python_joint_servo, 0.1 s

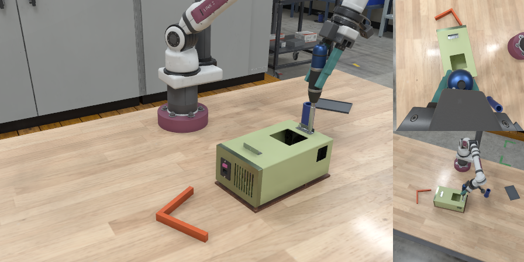R joints -27 44 52 -61 121 85, 442 132 259, -8 -40 -91, -98 18 0, 33. Camera 1120 -579 583, -78 44 -44, 49 87 0
arm.servo_j([-0.465, 0.776, 0.910, -1.065, 2.115, 1.483])
arm.gripper.move(0.033)

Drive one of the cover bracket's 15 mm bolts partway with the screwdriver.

arm.servo_j([-0.466, 0.776, 0.924, -1.053, 2.096, 1.499])
arm.gripper.move(0.000)
